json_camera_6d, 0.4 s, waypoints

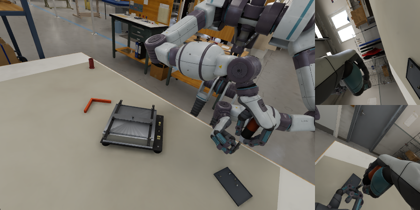R 330 118 559, -14 78 61, 56 58 -60, 21, tips 20 34 153, 34 78 154, 9 73 154. L 319 201 624, 34 72 -60, 85 4 53, 0, tips 25 -49 133, 28 -65 135, 9 -55 81. Base. Camera 652, 15 -78 -60
{"right": {"position": [0.330, 0.118, 0.559], "rotation": [0.818, -0.257, 0.514, 0.557, 0.575, -0.599], "gripper": 0.021, "thumb": [0.020, 0.034, 0.153], "index": [0.034, 0.078, 0.154], "middle": [0.009, 0.073, 0.154]}, "left": {"position": [0.319, 0.201, 0.624], "rotation": [-0.402, 0.694, 0.598, 0.849, 0.039, 0.526], "gripper": 0.000, "thumb": [0.025, -0.049, 0.133], "index": [0.028, -0.065, 0.135], "middle": [0.009, -0.055, 0.081]}, "base": [0.000, 0.000, 0.000]}

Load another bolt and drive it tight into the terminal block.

{"right": {"position": [0.330, 0.116, 0.560], "rotation": [0.911, -0.135, 0.390, 0.386, 0.610, -0.692], "gripper": 0.006, "thumb": [0.025, 0.057, 0.146], "index": [0.031, 0.061, 0.148], "middle": [0.009, 0.071, 0.153]}, "left": {"position": [0.319, 0.200, 0.624], "rotation": [-0.402, 0.693, 0.598, 0.850, 0.038, 0.526], "gripper": 0.000, "thumb": [0.025, -0.052, 0.132], "index": [0.029, -0.063, 0.133], "middle": [0.009, -0.055, 0.081]}, "base": [0.000, 0.000, 0.000]}
